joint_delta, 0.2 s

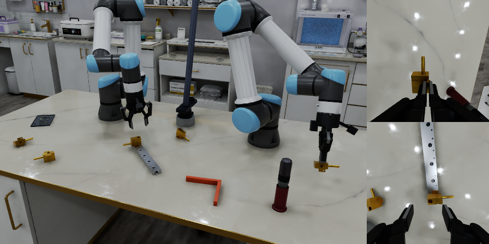R joints 29 -2 126 124 85 -13, 347 -88 130, -4 8 -100, 66 -75 -8, 57. L joints -68 -17 141 134 74 28, 370 656 134, 31 4 -95, 95 9 31, 4. Camera 1453 545 674, -86 -33 -39, -36 93 1

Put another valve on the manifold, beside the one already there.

R493497496496477516500 L536482502498520448497
